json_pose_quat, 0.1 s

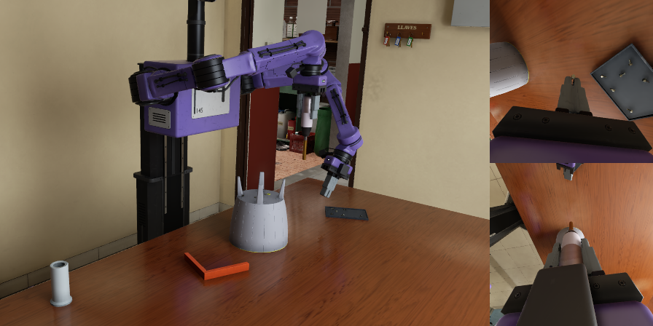R 500 36 377, 0 0 -100, 100 2 0, 35. L 516 173 88, -13 -46 -88, 41 78 -47, 3. Base. Camera 1288 -1297 619, -59 77 -26, 79 62 4
{"right": {"position": [0.500, 0.036, 0.377], "rotation": [0.002, 0.700, 0.714, 0.000], "gripper": 0.035}, "left": {"position": [0.516, 0.173, 0.088], "rotation": [0.011, -0.219, -0.944, 0.245], "gripper": 0.003}, "base": [0.000, 0.000, 0.000]}

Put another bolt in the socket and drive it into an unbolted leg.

{"right": {"position": [0.500, 0.036, 0.378], "rotation": [0.001, 0.700, 0.714, 0.000], "gripper": 0.026}, "left": {"position": [0.514, 0.161, 0.097], "rotation": [0.064, -0.125, -0.952, 0.271], "gripper": 0.005}}
